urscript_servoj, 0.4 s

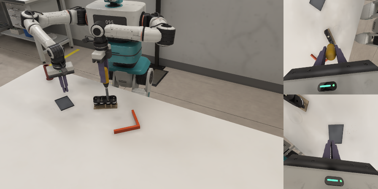R joints 102 32 -112 97 -79 83 19, 437 -176 88, -13 -12 -98, 68 -73 0, 4. L joints 98 26 -87 105 -81 95 -8, 411 72 190, 1 0 -100, -100 -5 -1, 36. Torso joints 312. Base. Camera 1291 561 799, -77 -25 -59, -30 95 -2
servoj([1.7723, 0.5612, -1.9464, 1.6993, -1.3704, 1.4532, 0.3245]) # right
rq_move(248) # right
servoj([1.7191, 0.4617, -1.5120, 1.8299, -1.4184, 1.6559, -0.1376]) # left
rq_move(184) # left
set_torso([0.312])
set_base([0.000, 0.000, 0.0000])

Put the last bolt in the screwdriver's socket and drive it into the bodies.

servoj([1.7147, 0.4028, -1.9298, 1.4372, -1.1548, 1.5835, 0.6665]) # right
rq_move(255) # right
servoj([1.7042, 0.4638, -1.5217, 1.8265, -1.4317, 1.6440, -0.1442]) # left
rq_move(255) # left
